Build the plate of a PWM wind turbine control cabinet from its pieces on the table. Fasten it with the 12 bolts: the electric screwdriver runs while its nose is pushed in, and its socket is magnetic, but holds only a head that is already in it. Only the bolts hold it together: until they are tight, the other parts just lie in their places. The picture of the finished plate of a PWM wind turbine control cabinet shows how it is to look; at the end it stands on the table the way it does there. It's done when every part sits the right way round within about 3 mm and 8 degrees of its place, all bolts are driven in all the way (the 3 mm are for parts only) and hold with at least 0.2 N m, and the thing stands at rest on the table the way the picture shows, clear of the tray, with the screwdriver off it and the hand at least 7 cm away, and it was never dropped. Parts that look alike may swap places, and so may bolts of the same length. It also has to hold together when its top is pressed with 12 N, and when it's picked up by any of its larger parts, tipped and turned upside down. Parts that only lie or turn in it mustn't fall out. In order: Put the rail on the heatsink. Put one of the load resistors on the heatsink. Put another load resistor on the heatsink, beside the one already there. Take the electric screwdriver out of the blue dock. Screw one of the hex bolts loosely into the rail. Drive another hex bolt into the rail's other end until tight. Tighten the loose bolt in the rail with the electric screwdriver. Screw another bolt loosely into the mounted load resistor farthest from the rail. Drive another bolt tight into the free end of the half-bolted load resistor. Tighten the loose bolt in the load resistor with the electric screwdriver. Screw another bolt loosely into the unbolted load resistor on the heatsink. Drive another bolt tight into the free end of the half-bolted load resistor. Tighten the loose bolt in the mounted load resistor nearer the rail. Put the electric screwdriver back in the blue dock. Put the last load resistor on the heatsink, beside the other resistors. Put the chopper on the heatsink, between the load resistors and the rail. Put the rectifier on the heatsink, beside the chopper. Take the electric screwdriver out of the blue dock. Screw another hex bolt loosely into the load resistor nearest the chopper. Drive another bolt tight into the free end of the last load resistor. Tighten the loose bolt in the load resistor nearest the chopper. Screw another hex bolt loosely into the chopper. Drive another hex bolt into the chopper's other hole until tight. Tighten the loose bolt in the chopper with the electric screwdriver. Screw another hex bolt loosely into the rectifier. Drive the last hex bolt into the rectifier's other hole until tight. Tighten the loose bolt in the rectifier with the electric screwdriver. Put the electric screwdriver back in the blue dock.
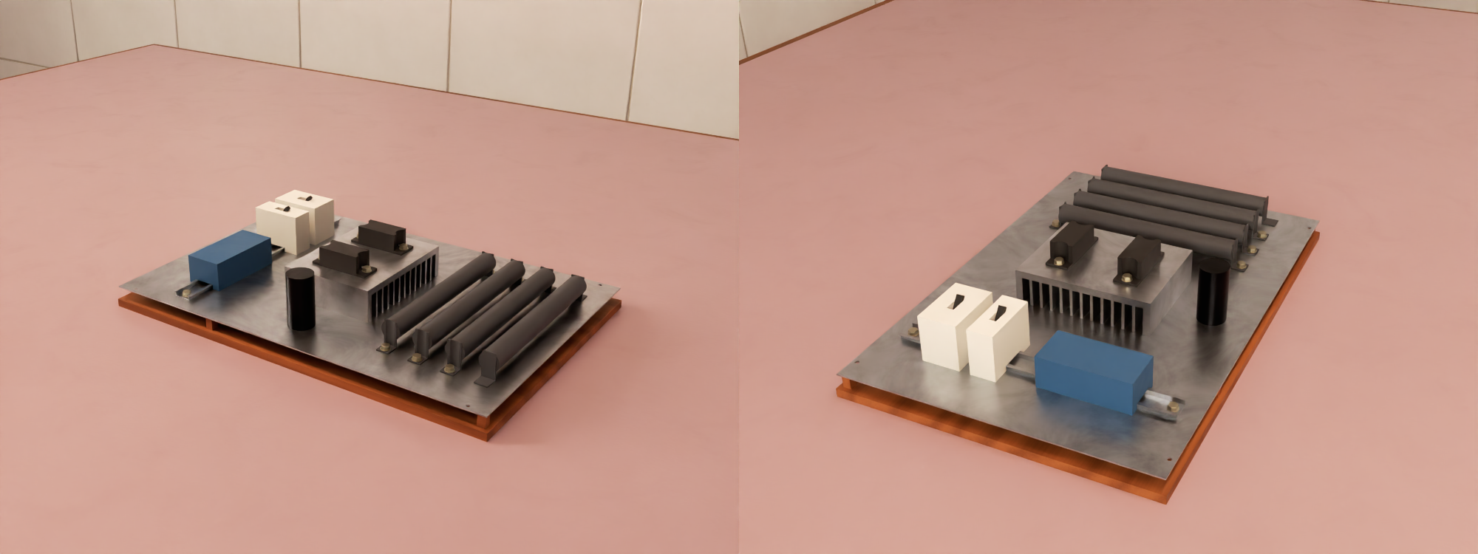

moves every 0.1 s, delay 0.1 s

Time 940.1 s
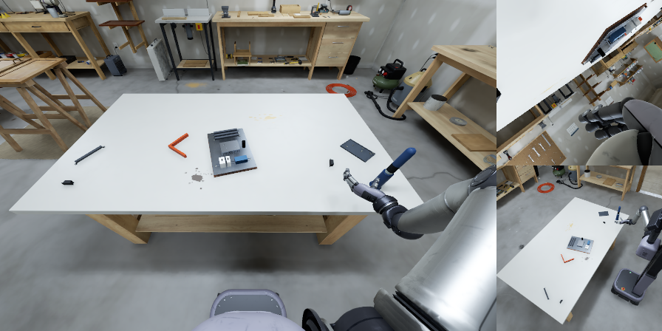C550 R605630343538507592408515537081t512489603i518589604m503589605r490590602e592551278 E500550

B509557500
B510560500
B510563500
B510565500
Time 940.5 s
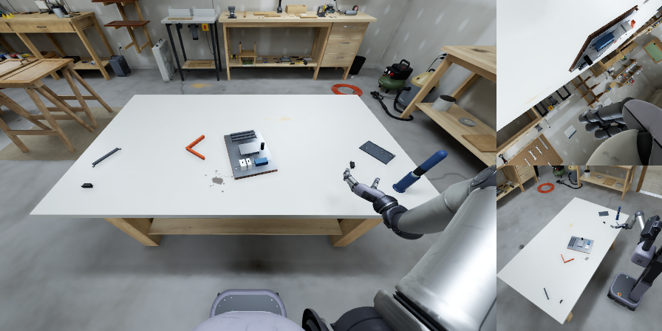C550 R605630343538507592408515537081t512489603i518589604m503589605r490590602e593551278 E500550

B510567500
B510569500
B511571500
B511572500
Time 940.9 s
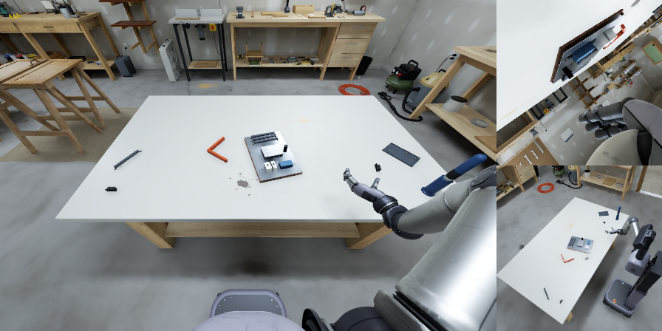C550 R605630343538507592408515537081t512489603i518589604m503589605r490590602e593551278 E500550

B511573499
B512574499
B512574500
B511574500
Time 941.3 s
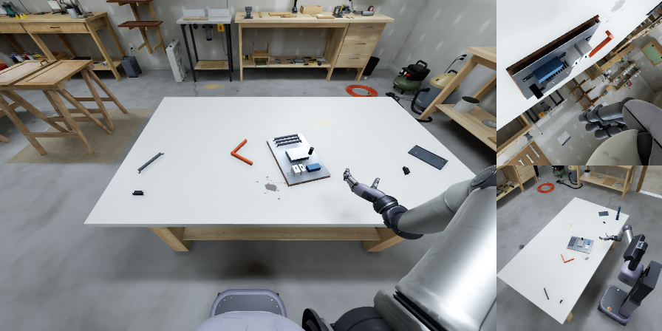C550 R605630343538507592408515537081t512489603i518589604m503589605r490590602e594551278 E500550

B511574500
B511573500
B511572500
B511572500
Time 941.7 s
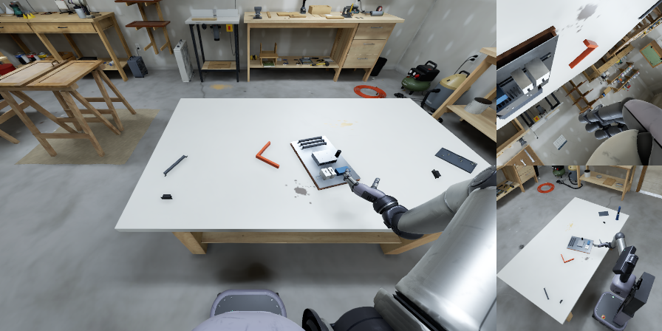C550 R605630343538507592408515537081t512489603i518589604m503589605r490590602e594551277 E500550

B511570500
B511568499
B511566499
B510564500
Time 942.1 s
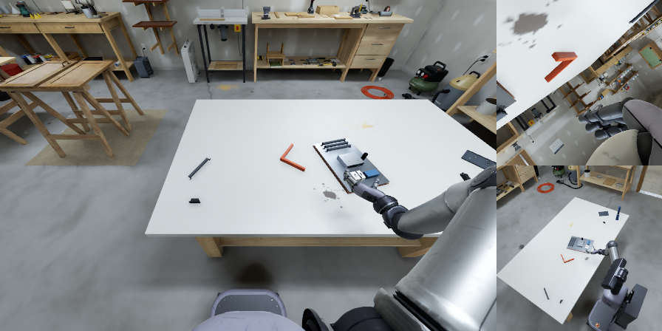C550 R605630343538507592408515537081t512489603i518589604m503589605r490590602e594551277 E500550

B509562500
B509559500
B509556500
B508552500
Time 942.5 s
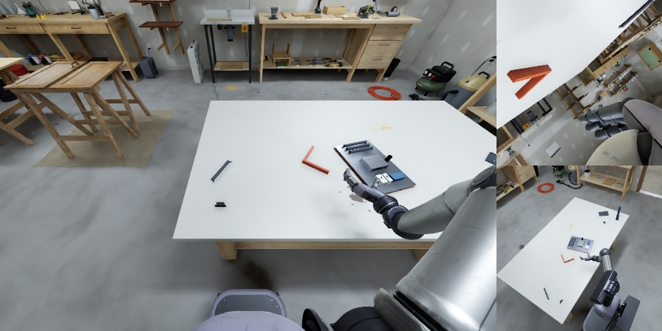C550 R605630343538507592408515537081t512489603i518589604m503589605r490590602e593551278 E500550

B507549500
B507545500
B507541500
B506537500
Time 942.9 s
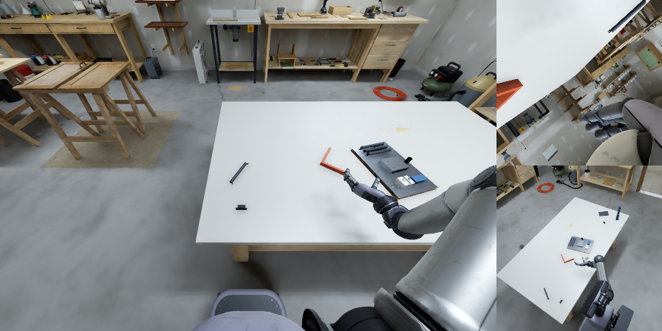C550 R606630343538507592408515537081t512489603i518589604m503589605r490590602e592551278 E500550

B505534500
B504530500
B504525500
B503520500
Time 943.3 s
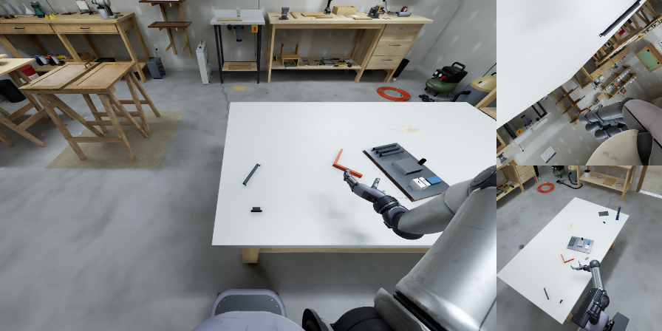C550 R606630343538507592408515537081t512489603i518589604m503589605r490590602e592551278 E500550

B503515499
B502510499
B501506500
hold
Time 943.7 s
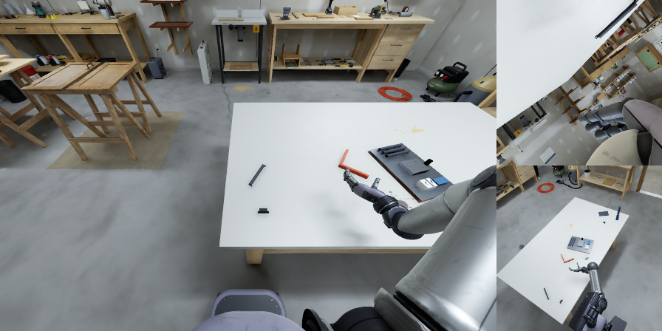C550 R606630343538507592408515537081t512489603i518589604m503589605r490590602e590551278 E500550

hold
hold
hold
hold
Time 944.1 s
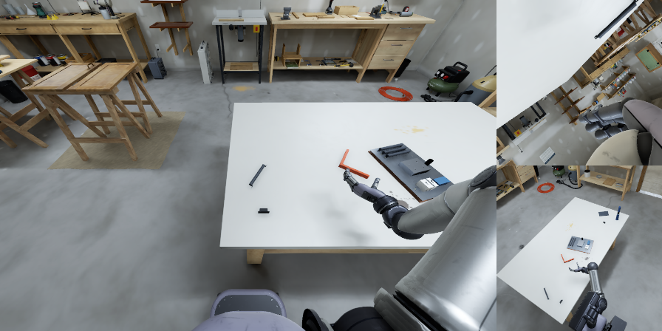C550 R605630343538507592408515537081t512489603i518589604m503589605r490590602e590551278 E500550

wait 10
R498499500
R494500501498500501500
R487501503495501502500
R478502506491502504500
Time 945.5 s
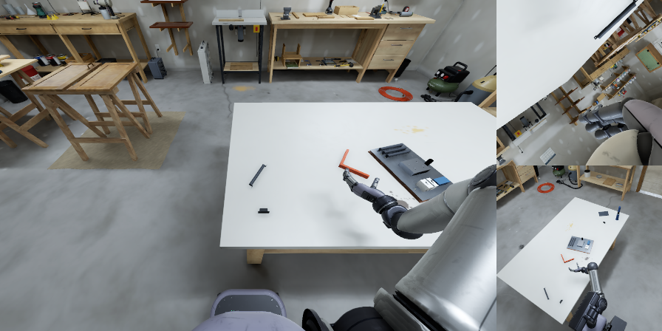C550 R604631343538508592408515537081t512489603i518589604m503589605r490590602e589551278 E500550

R468504510486503506500
R459506513483504507500
R451507515480504509500
R448507516478505509500
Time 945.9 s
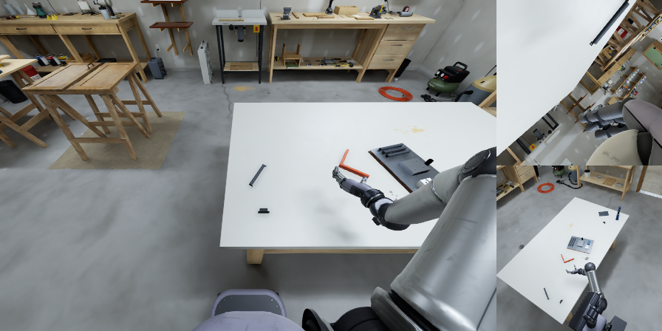C550 R595633346540524588409514538081t512489603i518589604m503589605r490590602e584546281 E500550

R446507517477505510500
R446506517477505510500e468483510
R447507516477504510500
R448507516477504510500
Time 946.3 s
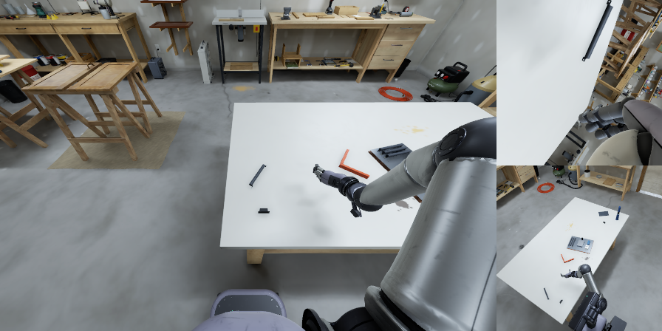C550 R578636352541549577409514540081t512489603i518589604m503589605r490590602e573540285 E500550

R449507517478505510500
R448508518478505510500
R447508518478505511500
R447509517478504512500
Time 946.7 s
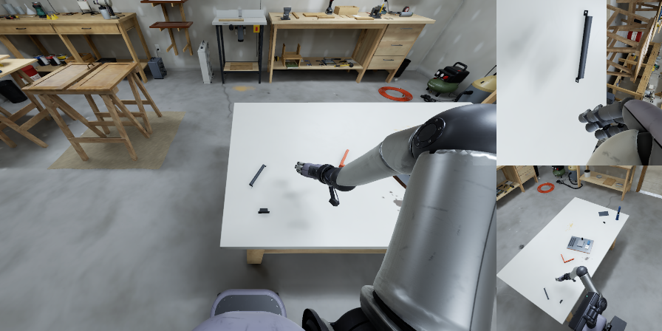C550 R562639357538570560410514541081t513489603i518589604m503589605r490590602e566538288 E500550

R448509517479504513500
R451508519480505513500e548553502
R454506520480506512500
R455505519480506512500
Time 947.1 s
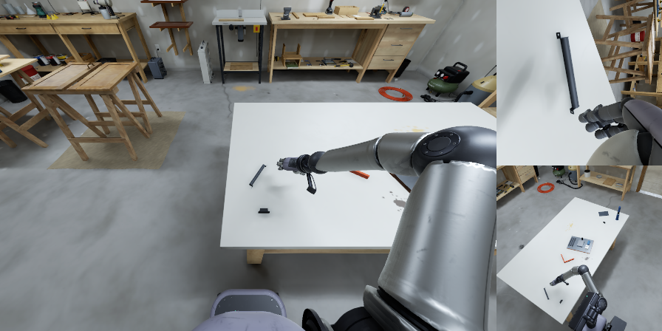C550 R545644362529587540410511542081t512489603i518589604m503589605r490590602e573547290 E500550

R452505518480505513500
R450506518480505514500
R450508518480504514500
R454509516481504513500
